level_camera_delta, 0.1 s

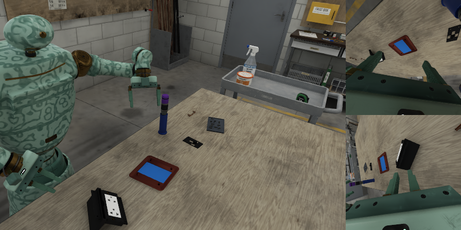R -312 617 582, 68 70 22, -38 59 -71, 24. L -75 553 1027, 14 87 -48, 96 -1 27, 110. Base. Camera 784, 4 50 86, 100 -9 0

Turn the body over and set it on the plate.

R517522500528521498500 L500500500500500500500 B500500500
